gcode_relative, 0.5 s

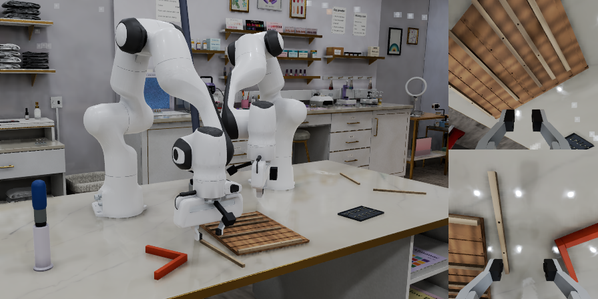R 560 -303 69, -1 0 -100, 1 -100 0, 52. L 452 -45 123, 0 0 -100, -72 70 0, 22. Camera 1574 -922 509, -82 54 -17, 55 84 1

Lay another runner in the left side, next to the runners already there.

T1 G91 G1 X0.1 Y0.1 Z0.0
T2 G91 G1 X3.7 Y7.0 Z6.7 A-0.1 B0.0 C-4.7 S22.0
